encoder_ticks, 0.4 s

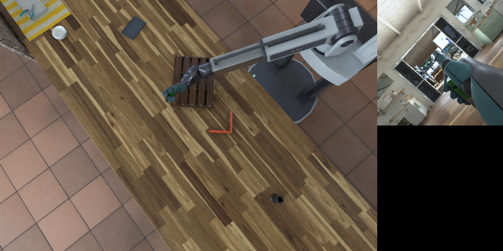R joints 27 72 240 122 -47 -39, 869 -231 223, 66 75 8, 74 -66 14, 0, tips 66 95 79, 21 37 77, 5 34 74, -11 33 74, -28 38 74. Torso joints 663. Base. Camera 1005 122 1434, -11 -17 -98, -79 61 -2
2353,2862,240,3437,1513,1599,0,66,95,79,21,37,77,5,34,74,-11,33,74,-28,38,74,663,0,0,2048

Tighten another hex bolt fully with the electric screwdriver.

2349,2859,233,3449,1503,1549,0,64,96,80,22,37,70,5,34,66,-11,34,67,-28,38,72,663,0,0,2048
